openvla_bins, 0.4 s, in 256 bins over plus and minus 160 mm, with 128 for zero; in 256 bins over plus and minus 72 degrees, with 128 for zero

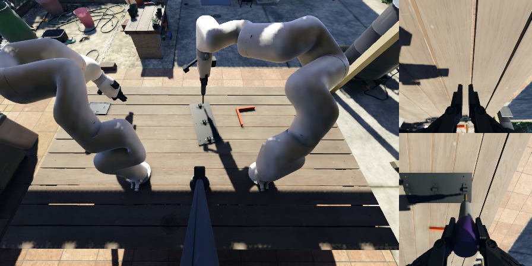R 22 -294 770, -1 46 89, -21 -87 45, 34. L -495 -227 903, 31 44 84, 2 -89 46, 10. Camera 788, 0 -46 -89

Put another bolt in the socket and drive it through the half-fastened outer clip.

128 128 128 128 128 128 0 71 129 130 115 88 81 29
